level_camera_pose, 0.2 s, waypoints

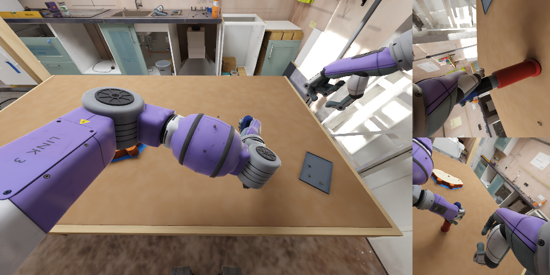R 294 224 299, 0 100 0, -65 0 76, 9, tips 17 29 106, 18 65 108, 6 43 74, -10 41 66. L 94 351 340, -51 39 76, -84 -4 -54, 0, tips 57 -99 78, 22 -62 94, 5 -54 88, -12 -51 82. Base. Head 0 50. Camera 1255, 0 77 64, 100 0 0
R573556325500600500435500576009t500500500i500500500m500500500r500500500 L524588335449539576416496446000t500500500i500500500m500500500r500500500 B500500500 E500500

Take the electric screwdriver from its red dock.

R573556325500600500436500576010i500499500 L524588335449540576416496446000t499500500i500503497m500502497r500500499
